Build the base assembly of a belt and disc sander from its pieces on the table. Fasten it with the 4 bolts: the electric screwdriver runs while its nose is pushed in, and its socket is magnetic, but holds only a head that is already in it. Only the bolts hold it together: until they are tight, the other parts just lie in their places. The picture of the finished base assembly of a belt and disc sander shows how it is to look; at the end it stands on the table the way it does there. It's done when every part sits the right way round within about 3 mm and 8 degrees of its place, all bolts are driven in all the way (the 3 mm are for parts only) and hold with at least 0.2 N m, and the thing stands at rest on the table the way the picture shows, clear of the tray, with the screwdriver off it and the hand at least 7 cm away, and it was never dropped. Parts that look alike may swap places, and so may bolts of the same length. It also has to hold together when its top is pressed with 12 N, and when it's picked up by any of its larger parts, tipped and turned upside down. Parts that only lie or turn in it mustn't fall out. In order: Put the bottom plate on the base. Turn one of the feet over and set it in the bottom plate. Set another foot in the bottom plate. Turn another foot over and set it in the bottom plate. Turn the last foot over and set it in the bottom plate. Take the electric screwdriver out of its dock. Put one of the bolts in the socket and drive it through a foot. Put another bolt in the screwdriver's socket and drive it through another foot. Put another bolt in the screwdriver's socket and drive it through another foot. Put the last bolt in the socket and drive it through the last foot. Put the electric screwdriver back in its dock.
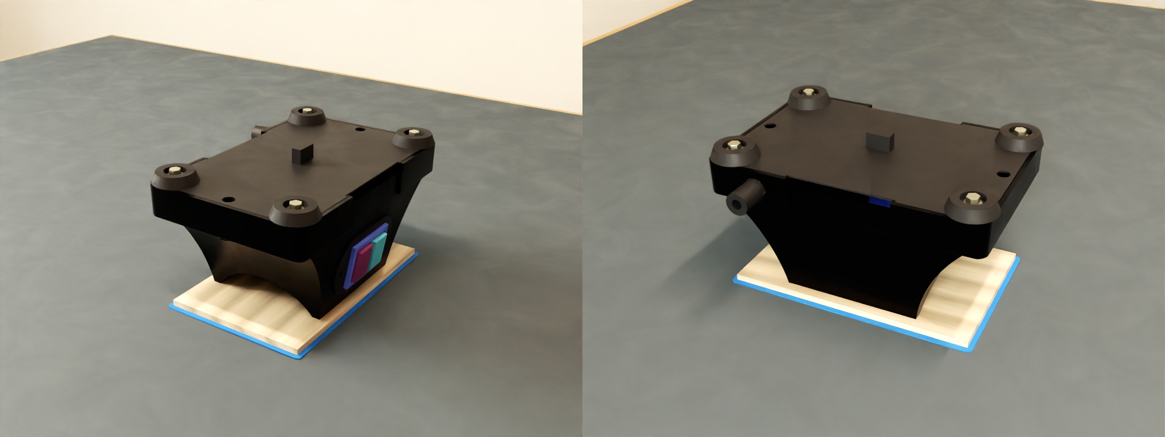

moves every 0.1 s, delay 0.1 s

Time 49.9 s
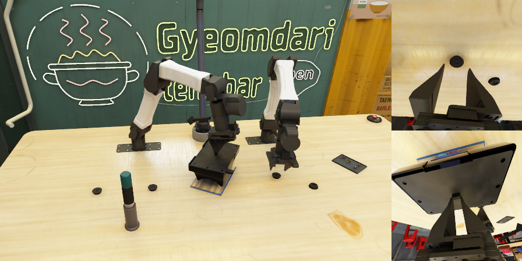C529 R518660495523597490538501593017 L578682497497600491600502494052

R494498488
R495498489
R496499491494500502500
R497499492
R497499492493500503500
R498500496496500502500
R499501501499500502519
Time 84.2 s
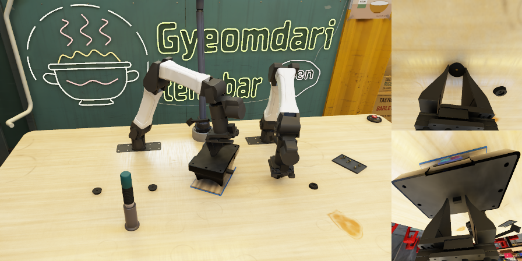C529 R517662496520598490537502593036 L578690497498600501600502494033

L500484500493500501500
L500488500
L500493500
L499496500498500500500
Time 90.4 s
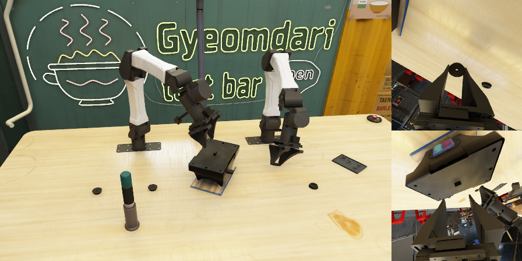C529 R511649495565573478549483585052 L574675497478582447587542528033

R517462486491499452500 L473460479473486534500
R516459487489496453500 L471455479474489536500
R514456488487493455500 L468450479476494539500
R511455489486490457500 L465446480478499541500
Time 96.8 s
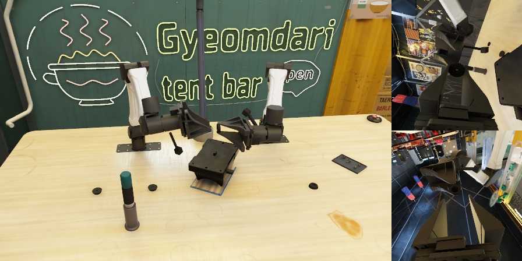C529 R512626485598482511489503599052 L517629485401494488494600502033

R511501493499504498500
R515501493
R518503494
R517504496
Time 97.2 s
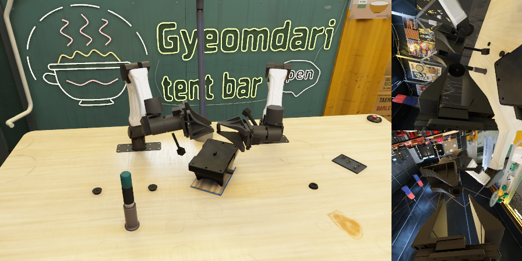C529 R515626485598481510490504599052 L517629485401494488494600502033

R515504498500502499500
R512504499501501499500
R508503499501500500500
R505502499
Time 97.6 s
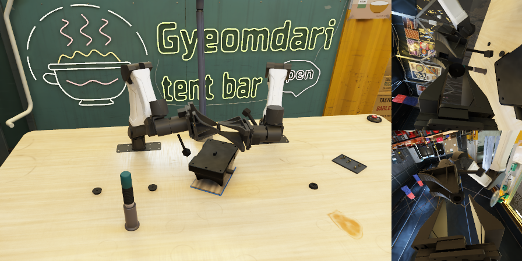C529 R519627485598480510490503599052 L517629485401494488494600502033

R503500499
hold
hold
hold
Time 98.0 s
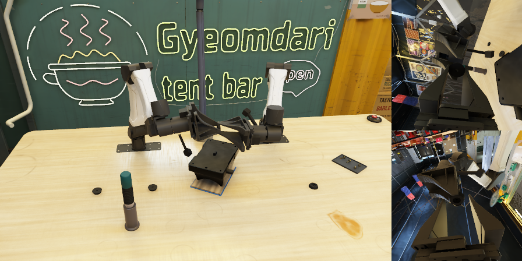C529 R520627486597480511489503599052 L517629485401494488493600501033

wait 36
R499500498
R498498498500501500490
hold
hold
hold
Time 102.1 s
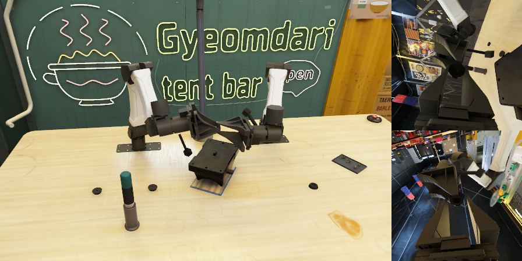C529 R519627485597480511490504599042 L517629485401494488493600501033

R499499499500500500487
hold
hold
hold
R499499500500500500495
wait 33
L500499501500501500515
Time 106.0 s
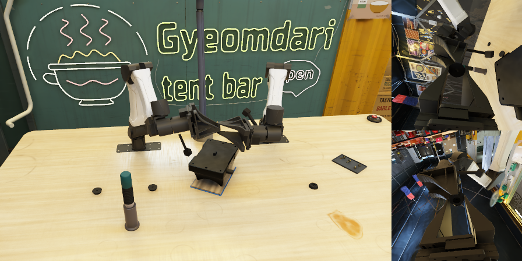C529 R519627485597480510490504599033 L517629485401494488493600501033

L500499501500501500514
L501499501
R500499500 L506499501500499500500
L513499500500496500500
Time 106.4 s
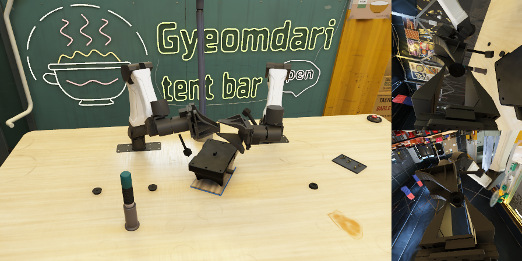C529 R519627485598480510490504599033 L518628485401494487494600501047

R496499500500501500500 L520500501501494500500
R490498499500503500500 L524500500502492500500
R484496498501509501500 L532506498503487499500
R480494497502515503500 L542512494503480497500
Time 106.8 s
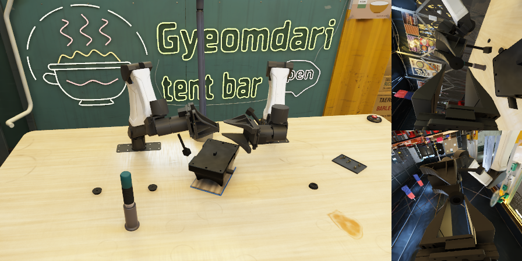C529 R518627485598480509492504600033 L523629485402494481494600502047

R479495495501520507500 L550520490503472494500
R479500491501524511500 L554526486503466490500
R480508487502526515500 L555532484502464486500
R481516485502527520500 L554537484503463483505
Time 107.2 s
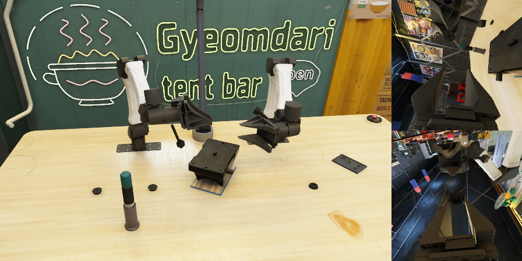C529 R512620487598482495506508600033 L538632484410499457497600503047

R481522485502525525500 L555542484504464479500
R481524486502523529500 L557546486505465475500
R480528488502520534500 L560548487507468472500
R480533491502517538500 L562552490509471468500
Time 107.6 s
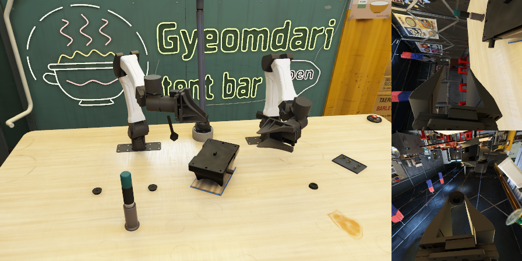C529 R508618483596499473527515595033 L556641480434514426516599505052

R478537495502513543500 L562555493513475466500
R477540498503509547500 L561555496517479464500
R476543499504504550500 L559555499521484463500
R474546501505500552500 L558555503524489462500
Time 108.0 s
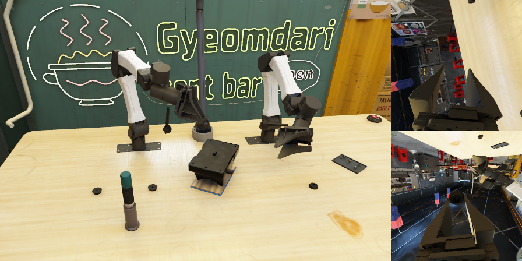C529 R506621481588529463529527592033 L573652476461537416541589520052

R473549504506496552500 L557555508528494463500
R472549507507492552500 L556554513532499464500
R472549508508489551500 L553550516534505466500
R473548509509486550500 L549548519536509468500
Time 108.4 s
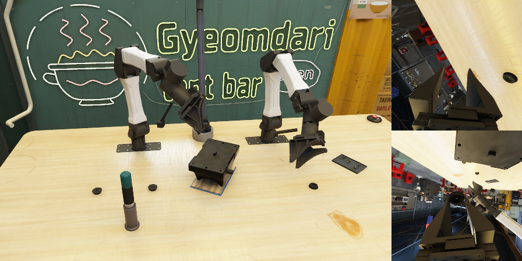C529 R504631480570565469511533594033 L589663474482565426564565541052

R474549510511484549500 L544545522537514471500
R475551511513483547500 L541542524538517473500
R476553510515484542500 L538537526537520476500
R478555510516487536500 L535532527537522478500
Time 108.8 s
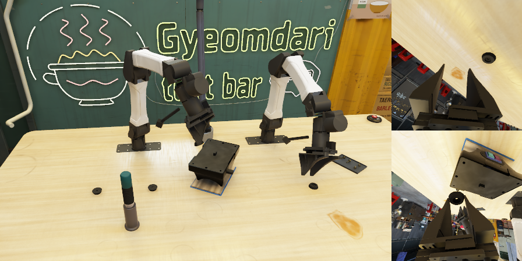C529 R501645480541590484485524596033 L601674475493587451581533548052

R481548508514491527500 L529526527534522482500
R486537506511494519500 L523520525530521485500
R490524504507497512500 L517514524524517489500
R494514502504498507500 L513509521519513492500
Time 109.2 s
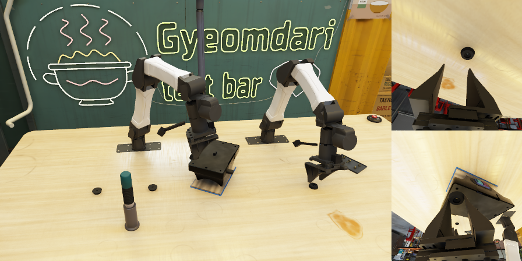C529 R498657481521598498476508597033 L608680478500597474591510539052

R496508501 L509506517
L506503512
R498502500501499502500
hold
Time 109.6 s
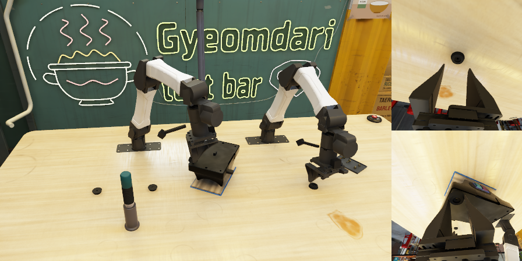C529 R497659482517598500475505597033 L610682482503599486594502533052

hold
hold
hold
R498501500
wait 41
R499502499
R500504497
R500505496501500501500
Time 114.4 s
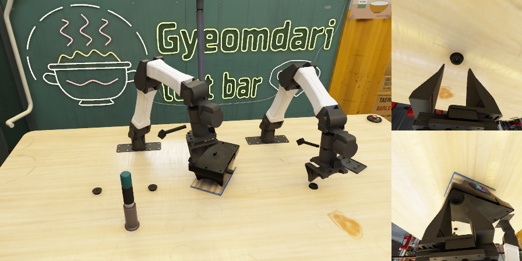C529 R497660482517599501475504597033 L611682482503599487595501532052

R500506496
R500505497501500501500
hold
hold
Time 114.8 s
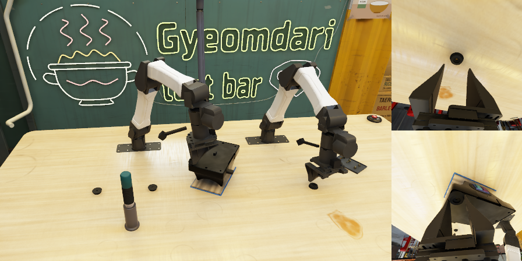C529 R497661481516599502476502597033 L611682482503599487595501532052

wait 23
R500501499
R502502499
R503504499
R502505499
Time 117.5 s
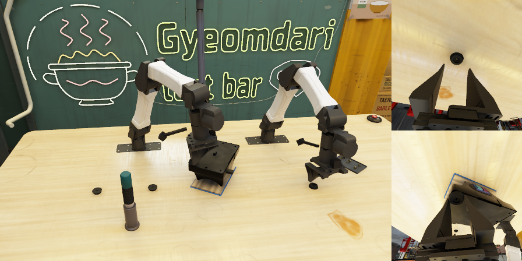C529 R497662481515599502475502597033 L611682482503599487595501532052

hold
hold
hold
R501502499
hold
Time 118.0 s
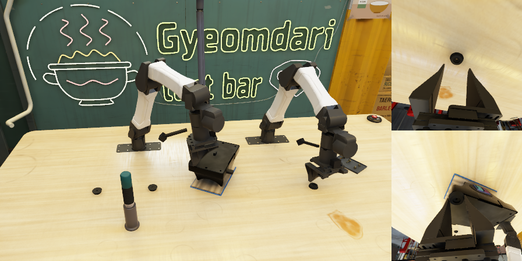C529 R497663481515599502475502597033 L611682482503599487595501532052

hold
hold
hold
hold
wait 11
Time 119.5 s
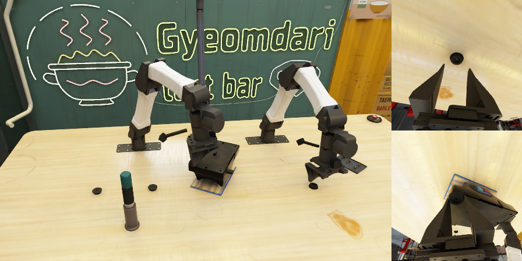C529 R497663481515599502475502597033 L611682482503599487595501532052

hold
hold
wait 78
R501501499500500499516
L500502501
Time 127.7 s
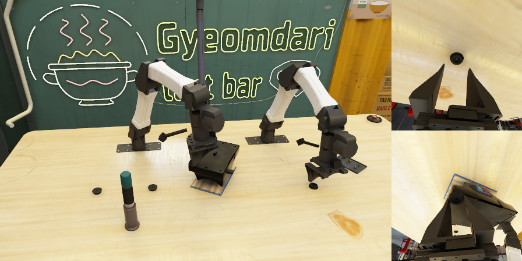C529 R497663481515599502475502597032 L611682482503599487595501532052

R501501499 L500505501501502500500
R501498499499500499500 L498511500
R501493499498500498500 L497518498501502501500
R501482499496499496500 L497520495501502502500
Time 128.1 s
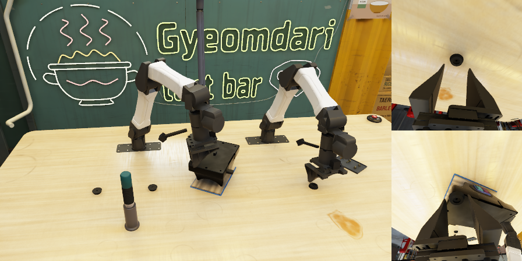C529 R497663481515599502476502597048 L610683482503599488595501532052

R500470499493499493500 L498519493501502502500
R500465500492499492500 L498514494501502501500
R500468501492499493500 L499509497501501501500
R500478501495499495500
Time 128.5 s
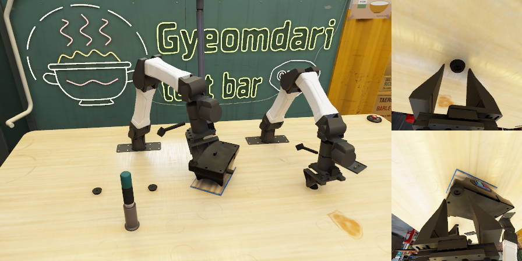C529 R497654481522597495476510596048 L609689482501600491595502531052

hold
L500501499500501500500
R500497500
L500501499
hold
